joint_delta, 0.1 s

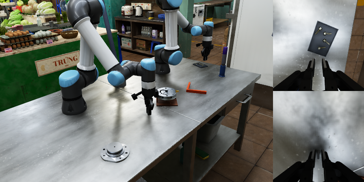R joints 17 14 128 142 90 -42, 444 -162 27, -1 0 -100, -85 52 0, 16. L joints -75 -4 135 132 90 -75, 287 739 86, 0 0 -100, 0 100 0, 19. Camera 1184 -959 673, -65 62 -43, 70 71 -4

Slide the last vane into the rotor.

R500489497486500500500
